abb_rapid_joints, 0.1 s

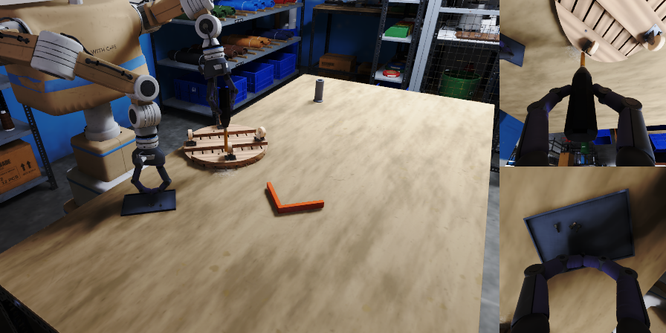R joints 97 5 -125 78 -65 4 -41, 444 -183 11, 8 -16 -98, -90 -43 0, 0, tips 0 -7 130, 0 7 131. L joints 112 -2 -107 59 -73 15 50, 534 72 209, 26 -10 -96, 23 97 -4, 26, tips 0 20 145, 0 -22 146. Torso joints 452. Base. Camera 1130 -748 606, -45 73 -51, 85 52 0
T_ROB_R: MoveAbsJ [96.9,4.7,-124.8,78.3,-64.6,4.3,-41.3], vmax, fine, tool0;
T_ROB_R: g_MoveTo 0.0;
T_ROB_R: Set_thumb [0.0,-6.5,129.7];
T_ROB_R: Set_index [0.0,6.5,130.6];
T_ROB_L: MoveAbsJ [112.3,-1.8,-106.8,58.6,-72.8,15.5,50.1], vmax, fine, tool0;
T_ROB_L: g_MoveTo 25.7;
T_ROB_L: Set_thumb [0.0,20.5,144.8];
T_ROB_L: Set_index [0.0,-21.8,145.5];
Set_torso [451.8];
Set_base [0.0,0.0,0.0];

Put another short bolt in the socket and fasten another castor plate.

T_ROB_R: MoveAbsJ [97.0,4.7,-124.6,78.2,-64.9,4.5,-40.9], vmax, fine, tool0;
T_ROB_R: Set_thumb [0.0,11.7,114.6];
T_ROB_R: Set_index [0.0,-21.5,104.6];
T_ROB_L: MoveAbsJ [112.4,-1.8,-106.7,58.7,-72.9,15.5,50.2], vmax, fine, tool0;
T_ROB_L: g_MoveTo 11.1;
T_ROB_L: Set_thumb [0.0,-10.1,129.4];
T_ROB_L: Set_index [0.0,23.7,116.6];
